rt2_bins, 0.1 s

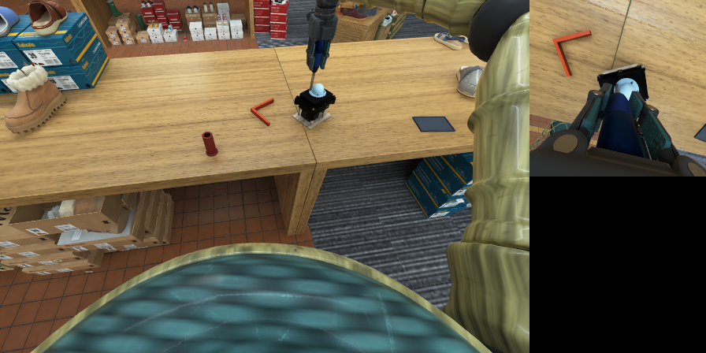R 964 -142 246, 0 -1 -100, 20 -98 1, 32. Base. Camera 124 4 657, 59 3 -81, 6 -100 0

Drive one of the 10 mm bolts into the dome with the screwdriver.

0 128 128 127 128 128 128 255 128 128 128
